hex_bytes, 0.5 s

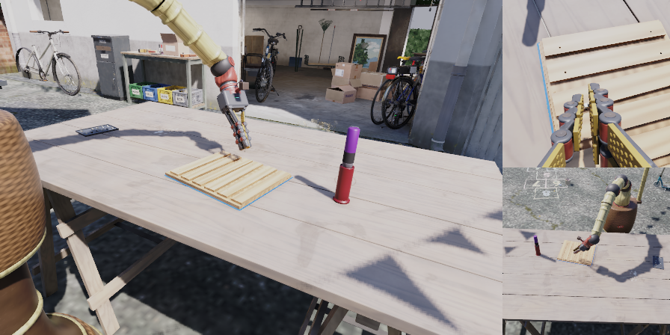R -7 344 961, 31 81 -50, -77 -9 -63, 6. Base. Camera 437, 2 41 91, 100 -4 0

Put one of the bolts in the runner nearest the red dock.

A0A670AAC7D987982FFBD800800800
